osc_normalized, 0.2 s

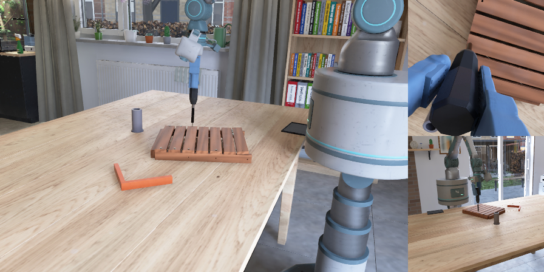R 570 41 196, 4 2 -100, -38 92 1, 29. Base. Camera 65 1122 405, 37 -87 -32, -92 -40 3

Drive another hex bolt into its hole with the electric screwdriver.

[0.000, -0.002, -0.008, 0.000, 0.000, 0.000, 1.00, 0.000, 0.000, 0.000]
